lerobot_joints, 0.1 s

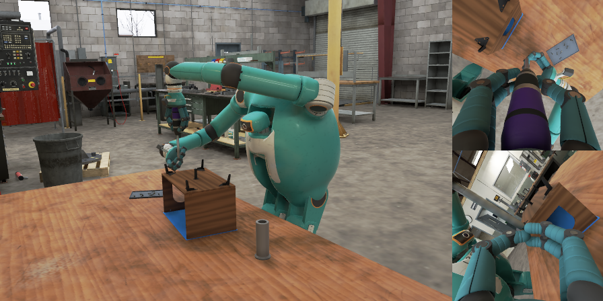R joints 13 54 -17 95 -34 62 -134, 399 -192 940, 17 99 0, 60 -10 -79, 0, tips 0 -4 129, 12 4 130, -12 4 130. L joints 119 3 -75 52 -73 93 12, 403 -198 1076, -2 -2 -100, 45 -89 1, 21, tips 0 20 144, 12 -20 146, -12 -18 146. Torso joints 484. Base. Camera 1099 1338 1319, -51 -84 -20, -85 52 -3
{"right_j1.pos": 13.4, "right_j2.pos": 53.6, "right_j3.pos": -17.0, "right_j4.pos": 95.4, "right_j5.pos": -34.5, "right_j6.pos": 61.9, "right_j7.pos": -133.7, "right_grip.pos": 0, "right_thumb_x.pos": 0.0, "right_thumb_y.pos": -4.4, "right_thumb_z.pos": 128.5, "right_index_x.pos": 11.5, "right_index_y.pos": 3.6, "right_index_z.pos": 130.4, "right_middle_x.pos": -11.5, "right_middle_y.pos": 3.5, "right_middle_z.pos": 130.0, "left_j1.pos": 118.7, "left_j2.pos": 2.7, "left_j3.pos": -74.7, "left_j4.pos": 52.4, "left_j5.pos": -72.8, "left_j6.pos": 92.7, "left_j7.pos": 12.0, "left_grip.pos": 17, "left_thumb_x.pos": 0.0, "left_thumb_y.pos": 19.6, "left_thumb_z.pos": 144.3, "left_index_x.pos": 11.5, "left_index_y.pos": -19.5, "left_index_z.pos": 146.0, "left_middle_x.pos": -11.5, "left_middle_y.pos": -18.0, "left_middle_z.pos": 145.5, "t1.pos": 484.5, "forward.pos": 0.0, "left.pos": 0.0, "turn_left.pos": 0.0}

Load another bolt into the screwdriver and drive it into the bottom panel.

{"right_j1.pos": 13.4, "right_j2.pos": 53.7, "right_j3.pos": -17.0, "right_j4.pos": 95.5, "right_j5.pos": -34.5, "right_j6.pos": 61.8, "right_j7.pos": -133.7, "right_grip.pos": 0, "right_thumb_x.pos": 0.0, "right_thumb_y.pos": -2.7, "right_thumb_z.pos": 127.4, "right_index_x.pos": 11.5, "right_index_y.pos": 1.1, "right_index_z.pos": 129.0, "right_middle_x.pos": -11.5, "right_middle_y.pos": 1.6, "right_middle_z.pos": 128.8, "left_j1.pos": 118.6, "left_j2.pos": 2.5, "left_j3.pos": -74.6, "left_j4.pos": 52.2, "left_j5.pos": -72.9, "left_j6.pos": 92.8, "left_j7.pos": 10.0, "left_grip.pos": 5, "left_thumb_x.pos": 0.0, "left_thumb_y.pos": -10.2, "left_thumb_z.pos": 129.1, "left_index_x.pos": 11.5, "left_index_y.pos": 5.2, "left_index_z.pos": 135.0, "left_middle_x.pos": -11.5, "left_middle_y.pos": 4.0, "left_middle_z.pos": 136.4, "t1.pos": 484.6, "forward.pos": -0.1, "left.pos": 0.1, "turn_left.pos": 0.0}
